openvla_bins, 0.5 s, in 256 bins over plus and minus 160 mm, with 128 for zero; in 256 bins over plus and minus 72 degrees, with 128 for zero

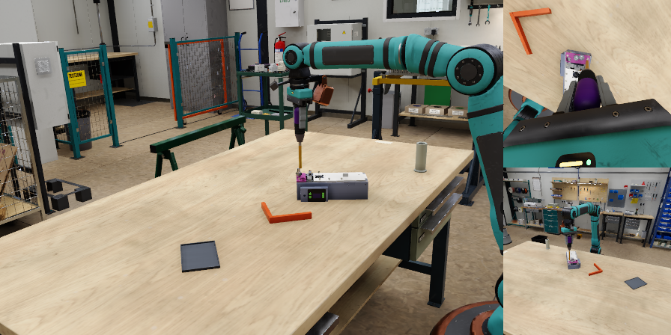R 162 -148 1627, 4 95 30, -31 -27 91, 34. Base. Camera 1361, -5 -95 -30

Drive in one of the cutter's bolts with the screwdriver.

132 140 131 128 128 128 3 128 128 128
